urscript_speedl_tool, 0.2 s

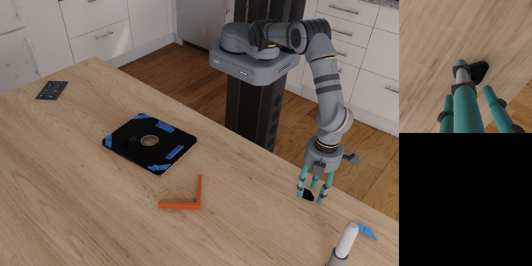R 350 862 741, -1 100 0, -57 -1 82, 54. Base. Camera 1651, 0 64 77, 100 0 0

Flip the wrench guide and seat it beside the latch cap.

speedl(in_tool([-0.003, 0.002, 0.036, 0.00, 0.00, 0.00]), a=5)
rq_move(147)
set_base([0.000, 0.000, 0.00])
